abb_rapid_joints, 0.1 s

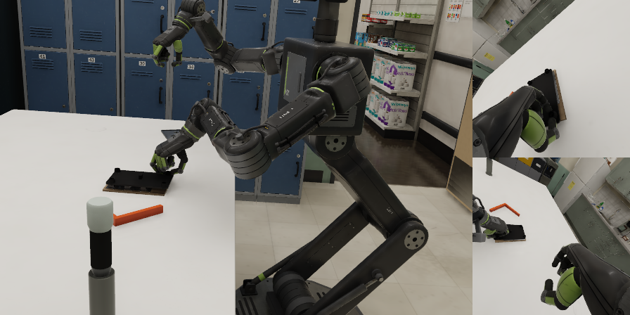R joints 70 61 -34 114 84 -93 16, 444 -263 293, 0 0 -100, 86 50 0, 15, tips 17 26 106, 17 68 107, 7 43 74, -10 41 66, -21 40 59. L joints 58 20 -80 109 24 -92 81, 455 7 21, 0 1 -100, -100 0 0, 4, tips 17 -34 106, 18 -60 108, 6 -45 63, -10 -43 56, -22 -42 51. Torso joints 348. Base. Camera 553 1269 507, -22 -92 -31, -98 21 7
T_ROB_R: MoveAbsJ [69.6,60.9,-34.1,114.1,84.5,-93.0,15.8], vmax, fine, tool0;
T_ROB_R: g_MoveTo 15.0;
T_ROB_R: Set_thumb [17.5,25.9,106.3];
T_ROB_R: Set_index [17.3,68.4,107.1];
T_ROB_R: Set_middle [6.6,43.4,74.0];
T_ROB_R: Set_ring [-9.8,40.6,65.8];
T_ROB_R: Set_little [-21.1,39.5,59.3];
T_ROB_L: MoveAbsJ [58.0,20.3,-79.9,109.0,24.0,-92.4,80.6], vmax, fine, tool0;
T_ROB_L: g_MoveTo 4.0;
T_ROB_L: Set_thumb [17.4,-33.6,106.3];
T_ROB_L: Set_index [18.1,-60.2,107.6];
T_ROB_L: Set_middle [6.3,-45.0,62.6];
T_ROB_L: Set_ring [-10.5,-43.3,55.6];
T_ROB_L: Set_little [-22.0,-41.9,50.7];
Set_torso [348.5];
Set_base [0.0,0.0,0.0];

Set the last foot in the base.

T_ROB_R: g_MoveTo 15.5;
T_ROB_R: Set_thumb [17.2,25.4,107.2];
T_ROB_R: Set_index [17.1,68.8,107.1];
T_ROB_R: Set_middle [6.6,43.4,74.2];
T_ROB_R: Set_ring [-9.9,40.6,65.7];
T_ROB_R: Set_little [-21.4,39.5,59.1];
T_ROB_L: MoveAbsJ [58.0,20.4,-79.8,109.5,24.0,-92.8,80.8], vmax, fine, tool0;
T_ROB_L: g_MoveTo 0.0;
T_ROB_L: Set_thumb [17.9,-37.6,104.5];
T_ROB_L: Set_index [18.4,-55.8,105.5];
T_ROB_L: Set_ring [-10.7,-43.6,55.4];
T_ROB_L: Set_little [-21.6,-41.8,50.6];
Set_base [0.0,-0.1,0.0];
